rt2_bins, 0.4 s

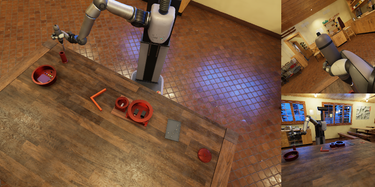R 258 -722 262, 51 -85 -13, -86 -51 -1, 0, tips 14 39 102, 18 46 104, 3 46 103, -11 46 103. Base. Camera 1151 -87 1168, -52 2 -85, -13 99 10

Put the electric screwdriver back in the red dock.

0 126 125 129 128 128 125 255 127 129 128 128 128 128 128 128 128 128 128 128 128 128 128
